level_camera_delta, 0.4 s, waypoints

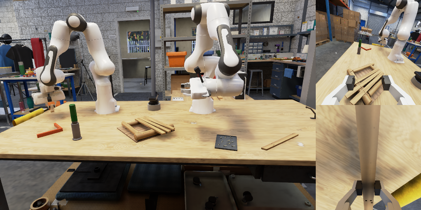R -782 362 1388, 9 100 -1, -88 7 -47, 20. L 122 186 987, -99 -1 11, 11 -20 97, 50. Camera 436, -1 26 96, 100 4 0

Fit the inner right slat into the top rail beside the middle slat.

R554455436493475479480 L403526510442499505500
